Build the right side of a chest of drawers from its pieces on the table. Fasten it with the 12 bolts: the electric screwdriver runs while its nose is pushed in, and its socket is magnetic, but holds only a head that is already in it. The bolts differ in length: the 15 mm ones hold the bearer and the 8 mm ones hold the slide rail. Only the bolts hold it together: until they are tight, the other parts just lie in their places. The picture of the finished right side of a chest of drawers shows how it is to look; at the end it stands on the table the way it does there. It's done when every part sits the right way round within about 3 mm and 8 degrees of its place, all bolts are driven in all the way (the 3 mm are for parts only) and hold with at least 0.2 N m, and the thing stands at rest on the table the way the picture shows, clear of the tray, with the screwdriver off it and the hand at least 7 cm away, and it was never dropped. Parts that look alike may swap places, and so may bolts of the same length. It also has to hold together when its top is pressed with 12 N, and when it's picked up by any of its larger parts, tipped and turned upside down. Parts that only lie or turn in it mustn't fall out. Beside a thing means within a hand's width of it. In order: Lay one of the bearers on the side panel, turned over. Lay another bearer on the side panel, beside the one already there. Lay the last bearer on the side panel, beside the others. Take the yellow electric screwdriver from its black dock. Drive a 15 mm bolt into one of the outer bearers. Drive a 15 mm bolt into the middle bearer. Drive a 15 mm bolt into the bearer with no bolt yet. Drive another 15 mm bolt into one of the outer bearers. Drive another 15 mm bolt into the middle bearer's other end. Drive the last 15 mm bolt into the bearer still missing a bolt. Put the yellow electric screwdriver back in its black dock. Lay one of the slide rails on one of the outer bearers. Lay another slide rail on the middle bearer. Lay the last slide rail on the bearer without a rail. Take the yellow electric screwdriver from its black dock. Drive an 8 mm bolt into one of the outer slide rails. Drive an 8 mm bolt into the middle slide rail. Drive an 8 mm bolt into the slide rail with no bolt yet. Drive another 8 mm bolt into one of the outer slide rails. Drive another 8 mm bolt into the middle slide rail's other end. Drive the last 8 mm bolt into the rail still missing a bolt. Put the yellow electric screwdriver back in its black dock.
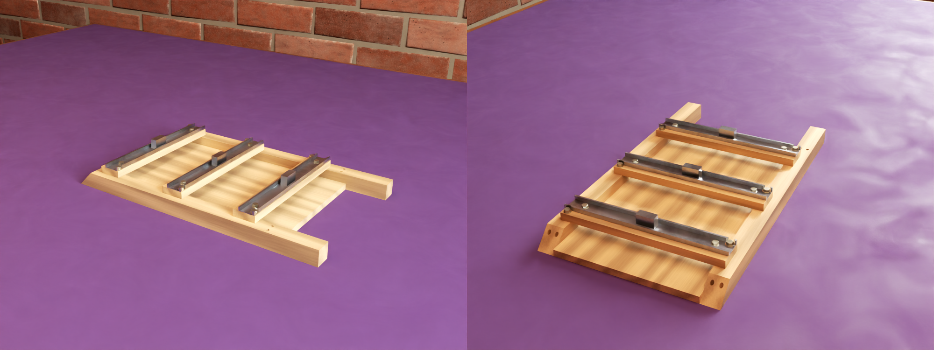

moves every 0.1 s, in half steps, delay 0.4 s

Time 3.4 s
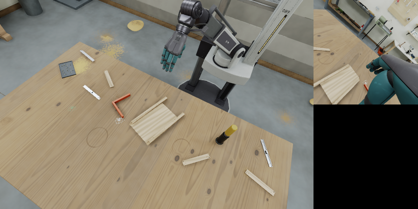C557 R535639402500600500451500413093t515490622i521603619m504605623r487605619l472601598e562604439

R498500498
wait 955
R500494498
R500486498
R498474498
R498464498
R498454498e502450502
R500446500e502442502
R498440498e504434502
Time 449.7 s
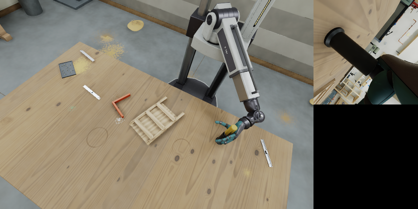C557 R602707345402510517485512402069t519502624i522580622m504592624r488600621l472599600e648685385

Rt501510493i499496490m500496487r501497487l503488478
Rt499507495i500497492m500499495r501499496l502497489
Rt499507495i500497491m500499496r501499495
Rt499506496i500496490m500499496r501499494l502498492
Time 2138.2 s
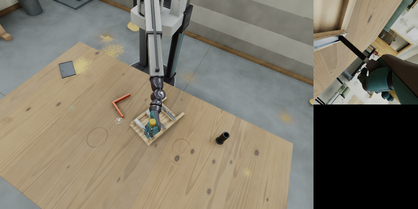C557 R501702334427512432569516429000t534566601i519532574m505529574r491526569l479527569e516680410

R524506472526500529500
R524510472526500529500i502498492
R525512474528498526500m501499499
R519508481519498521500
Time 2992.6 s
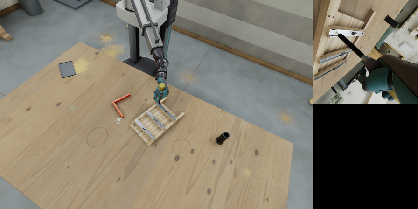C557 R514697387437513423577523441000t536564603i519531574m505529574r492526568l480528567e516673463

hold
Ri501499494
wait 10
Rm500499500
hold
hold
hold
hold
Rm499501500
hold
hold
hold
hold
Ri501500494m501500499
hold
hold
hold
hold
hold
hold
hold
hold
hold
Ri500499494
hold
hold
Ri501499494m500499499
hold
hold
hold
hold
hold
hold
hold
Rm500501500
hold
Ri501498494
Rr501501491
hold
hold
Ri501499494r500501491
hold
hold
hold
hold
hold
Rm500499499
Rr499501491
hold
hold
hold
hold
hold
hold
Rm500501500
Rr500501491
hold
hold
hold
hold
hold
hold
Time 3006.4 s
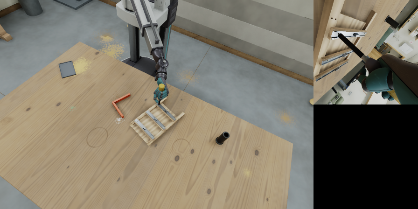C557 R514699387437513423577523441000t536564602i519532573m505529574r492526568l480528567e516675463

R498498500
hold
hold
hold
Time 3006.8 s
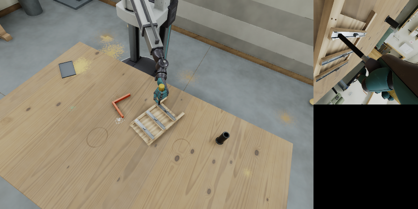C557 R514699387437514423577523441000t536564602i519532573m505529574r492526568l480528567e516674463

hold
hold
hold
hold
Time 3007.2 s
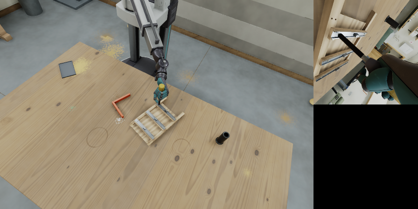C557 R514699387437513423577523441000t536564602i519532573m505529574r492526568l480528567e516674463

Ri500498494
hold
hold
Rm500501500
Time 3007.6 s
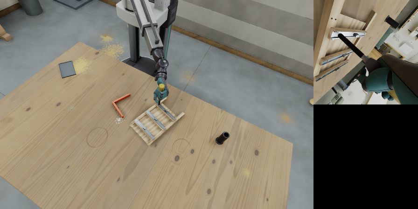C557 R514699387437513423577523441000t536564602i519532573m505529574r492526568l480528567e516674463

Ri501499494r501501491
hold
hold
hold
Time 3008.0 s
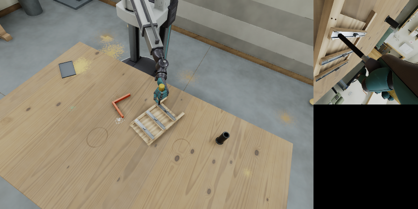C557 R514699387437513423577523441000t536564603i519531573m505529574r492526568l480528567e516674463

hold
Rm500499500r500501491
hold
hold
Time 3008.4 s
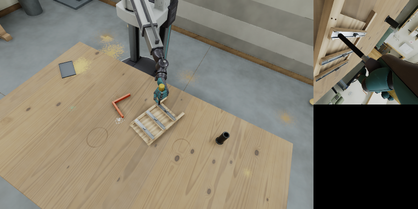C557 R514699387437513423577523441000t536564603i519531573m505529574r492526568l480528567e516674463

hold
Rr499501491
Rm500500499
hold
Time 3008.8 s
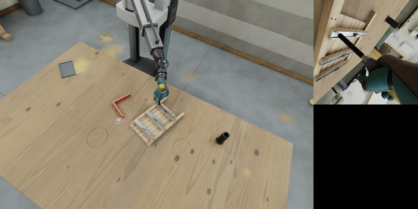C557 R514699387437513423577523441000t536564603i519531573m505529574r492526568l480528567e516674463

hold
hold
hold
Ri501500494
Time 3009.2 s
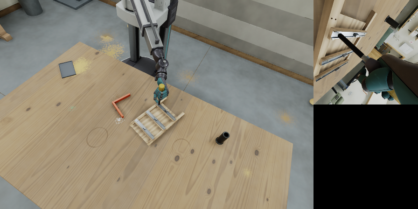C557 R514699387437513423577523441000t536564603i519531573m505529574r491526568l480528567e516674463

hold
hold
hold
hold
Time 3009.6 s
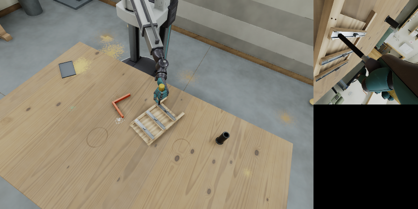C557 R514699387437513423577523441000t536564603i519531573m505529574r491526568l480528567e516674463

Rm500501499r500501491
hold
hold
hold
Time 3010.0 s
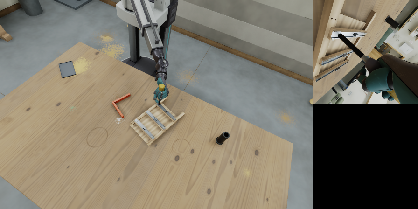C557 R514699387437513423577523441000t536564602i519532573m505529574r491526568l480528567e516674463

hold
hold
hold
Rm500499500
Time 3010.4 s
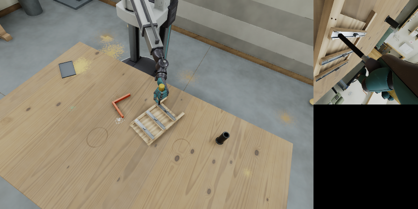C557 R514699387437513423577523441000t536564602i519532573m505529574r492526568l480528567e516674463

hold
hold
Ri501499495
hold
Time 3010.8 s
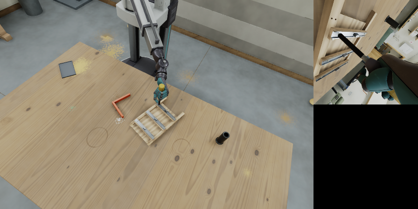C557 R514699387437513423577523441000t536564602i519532573m505529574r492526568l480528567e516674463

hold
hold
hold
hold
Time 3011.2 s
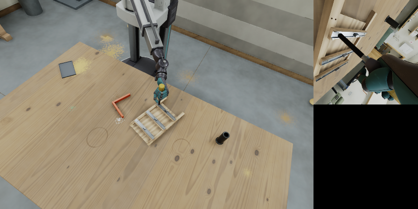C557 R514699387437513423577523441000t536564602i519532574m505529574r492526568l480528567e516674463

hold
hold
Ri501499494
hold
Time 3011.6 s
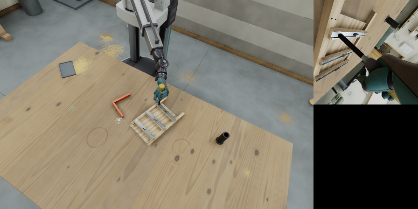C557 R514699387437513423577523441000t536564602i519532574m505529574r492526568l480528567e516674463

Rr501501491
Rm500501499
hold
hold
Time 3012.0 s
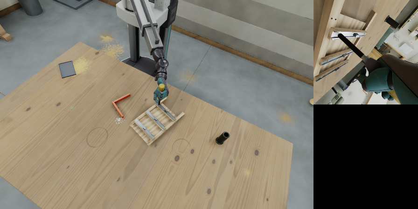C557 R514699387437513423577523441000t536564602i519532574m505529574r492526568l480528567e516674463

hold
Rr500501491
hold
hold
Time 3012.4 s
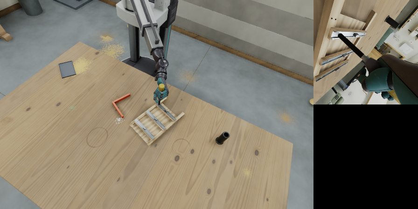C557 R514699387437513423577523441000t536564602i519532574m505529574r492526568l480528567e516674463

Rm501499499
Rr499501491
hold
hold
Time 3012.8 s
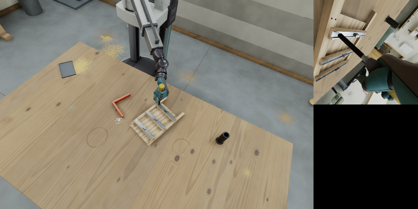C557 R514699387437513423577523441000t536564602i519532574m505529574r492526568l480528567e516674463

hold
Ri501498494m499500500
hold
hold
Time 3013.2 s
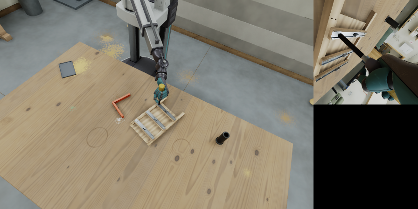C557 R514699387437513423577523441000t536564602i519532574m506529574r491526568l480528567e516674463

hold
hold
Ri501499494
hold
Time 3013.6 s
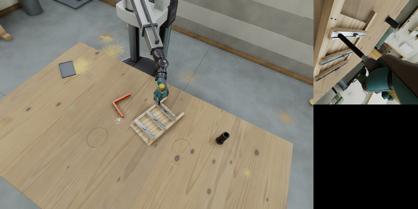C557 R514699387437513423577523441000t536564603i519531574m505529574r491526568l480528567e516674463

hold
hold
hold
Rr500501492
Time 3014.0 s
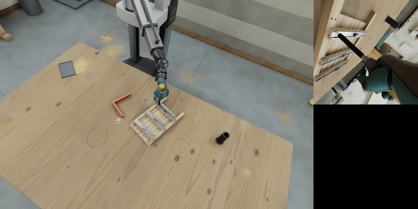C557 R514699387437513423577523441000t536564603i519531574m505529574r491526568l480528567e516674463

hold
hold
hold
hold
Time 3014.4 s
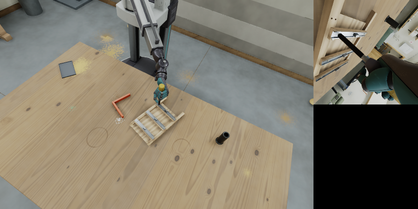C557 R514699387437513423577523441000t536564603i519531574m505529574r491526568l480528567e516674463

hold
hold
hold
Rm501501500
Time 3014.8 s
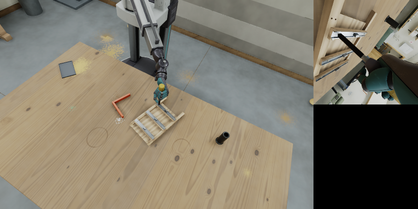C557 R514699387437513423577523441000t536564603i519531574m505529574r492526568l480528567e516674463

Ri500500494
hold
Rm500500499
hold
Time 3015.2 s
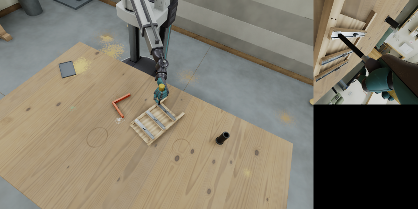C557 R514699387437513423577523441000t536564603i519531574m505529574r492526568l480528567e516674463

Ri501499494
hold
hold
hold
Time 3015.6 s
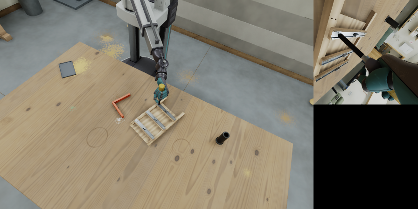C557 R514699387437513423577523441000t536564603i519532573m506529574r492526568l480528567e516674463

hold
Rr501501491
Rm499499499
hold
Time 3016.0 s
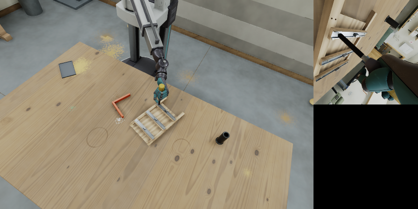C557 R514699387437513423577523441000t536564603i519532573m506529574r492526568l480528567e516674463

Rr500501491
hold
hold
hold
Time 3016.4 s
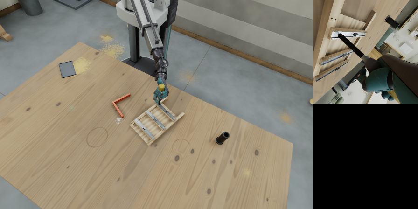C557 R514699387437513423577523441000t536564603i519532573m505529574r492526568l480528567e516674463

hold
hold
Rm501500500
Rr499501491
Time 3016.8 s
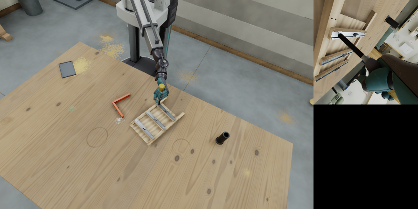C557 R514699387437513423577523441000t536564603i519532573m505529574r492526568l480528567e516674463

hold
hold
hold
hold
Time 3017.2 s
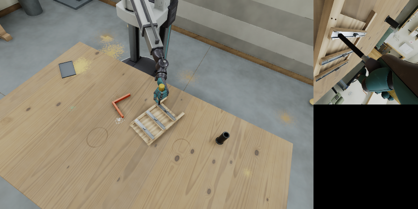C557 R514699387437513423577523441000t536564603i519532573m505529574r492526568l480528567e516674463

hold
hold
hold
R498500500i501499495
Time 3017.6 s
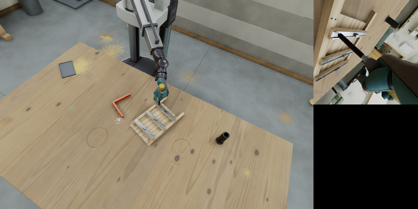C557 R514699387437513423577523441000t536564603i519532573m506529574r491526568l480528567e516674463

R498502500m500501500r500501491
R498506498
R498508498
hold
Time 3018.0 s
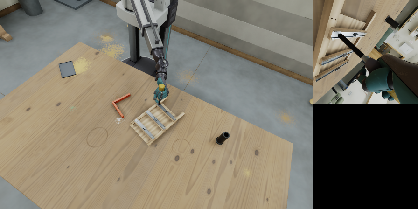C557 R514699387437513423577523441000t536564603i519532573m506529574r491526568l480528567e516675463

R498506500m499500499
Rt498502499
R498504498
R498504498
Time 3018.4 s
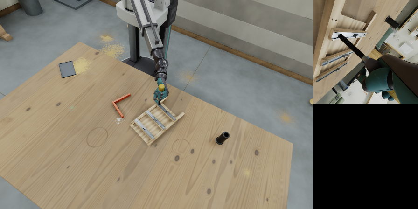C557 R514700387437514423577523441000t536564603i519531574m506529574r491526568l480528567e516675463

hold
R498506500m500499500r501501491
hold
Rm501499499
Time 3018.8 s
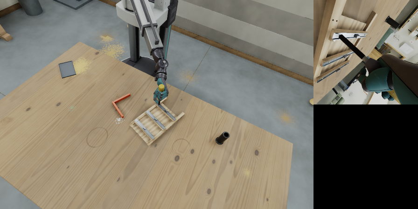C557 R514700387437514423577523441000t536564603i519531574m505529574r491526568l480528567e516675463

Ri502499494
hold
R498506500
Ri501499494
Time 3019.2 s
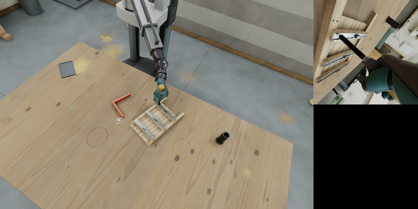C557 R514701387437514423577523441000t536564603i519531574m505529574r492526568l480528567e516675463

hold
hold
R498504498m500501500r500501491
hold
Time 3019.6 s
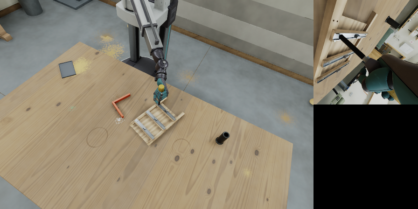C557 R514701387437515423577523441000t536564602i519531574m506528574r492526568l480528567e516676463

hold
R498506500
Rm500500499
hold
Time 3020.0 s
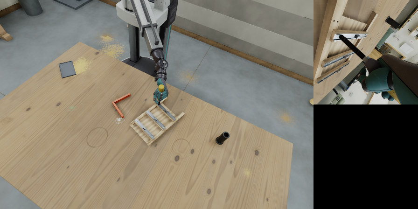C557 R514701387437515423577523441000t536564602i519531574m506529574r492526568l480528567e516676462

hold
hold
hold
Ri500499494
